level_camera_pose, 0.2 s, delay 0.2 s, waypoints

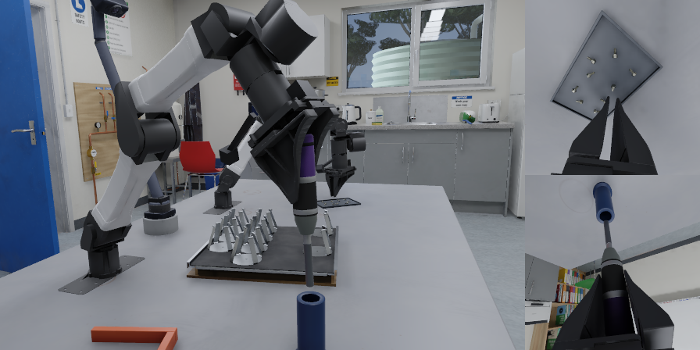R 44 109 509, 47 81 -35, 60 0 80, 33. L 251 311 1400, 6 100 6, -66 -1 75, 10. Camera 344, 0 16 99, 100 3 0
R511527377547581465560500580033 L563578600506600506434499575010

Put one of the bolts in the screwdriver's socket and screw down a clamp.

R511527377547581465560500580023 L562579600506600506435499576010
